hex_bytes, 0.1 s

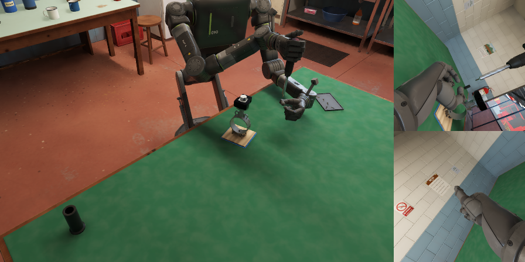R 400 418 963, 90 -9 -43, -44 -13 -89, 0, tips 65 95 80, 22 46 75, 5 42 72, -11 41 71, -29 49 74. L 348 686 979, -95 -24 -21, -21 -2 98, 4, tips 18 -33 106, 18 -60 108, 6 -44 74, -10 -40 66, -21 -39 59. Base. Camera 835, 0 64 77, 100 0 0

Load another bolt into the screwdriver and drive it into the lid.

85F893729845805804FFF800800800800800800800800800800800800800800800800800800800800800F62800800800800800800800800800800800800800800800800800800
